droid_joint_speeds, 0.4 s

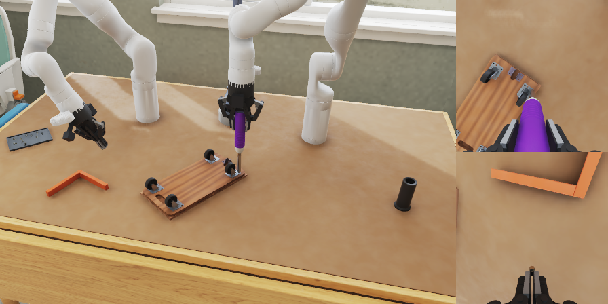R joints -42 37 -27 114 -5 48 15, 381 -362 87, -15 40 -90, -15 -91 -38, 2. L joints -9 32 -69 107 32 65 109, 354 103 206, -1 0 -100, 0 100 0, 37. Camera 1430 303 868, -80 -18 -57, -22 98 0

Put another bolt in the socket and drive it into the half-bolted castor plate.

[0.00, 0.16, -0.37, -0.01, 0.06, -0.05, 0.57, 1.00, 0.02, 0.02, 0.02, 0.02, 0.02, -0.03, -0.02, 0.69]
